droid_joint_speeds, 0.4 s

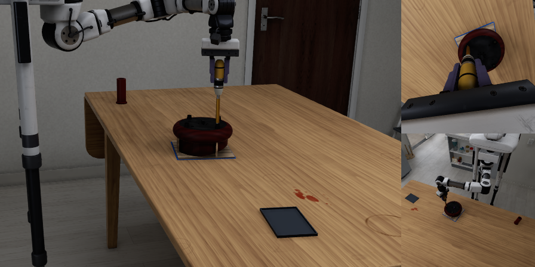R joints -19 104 85 98 76 93 26, 676 -270 1009, 1 0 -100, -96 29 0, 29. Torso joints 639. Base. Camera 74 -1849 1347, 31 90 -29, 95 -32 3

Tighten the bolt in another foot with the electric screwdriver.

[-0.01, -0.01, 0.01, 0.01, 0.01, -0.01, 0.00, 0.85, 0.000, 0.000, 0.000, 0.000]
